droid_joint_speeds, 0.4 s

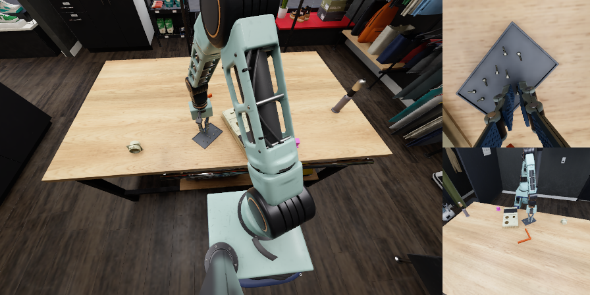R joints -18 38 5 108 -5 34 16, 470 175 793, 0 0 -100, -17 98 0, 11. Torso joints 309. Base. Camera -14 129 1428, 50 -5 -87, -9 -100 0

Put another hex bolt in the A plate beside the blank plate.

[0.00, 0.03, 0.00, -0.01, 0.00, -0.03, 0.00, 0.92, 0.000, 0.000, 0.000, 0.000]
